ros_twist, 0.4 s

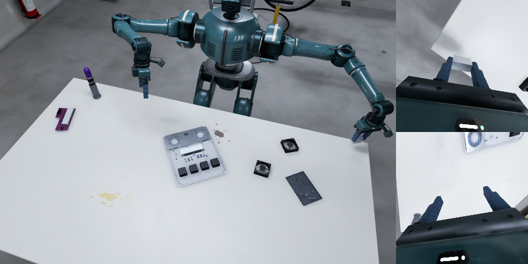R 435 -299 268, 24 0 -97, 79 59 19, 94. L 263 720 79, 0 -1 -100, 47 -88 1, 42. Base. Camera 1256 210 1136, -59 -18 -78, -29 96 0

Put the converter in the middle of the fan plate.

right_twist: {linear: {x: 0.000, y: 0.000, z: 0.000}, angular: {x: 0.00, y: 0.00, z: 0.00}}
right_gripper: {position: 0.094}
left_twist: {linear: {x: 0.048, y: -0.186, z: 0.105}, angular: {x: -0.20, y: 0.06, z: -0.49}}
left_gripper: {position: 0.028}
cmd_vel: {linear: {x: 0.000, y: 0.000}, angular: {z: 0.000}}
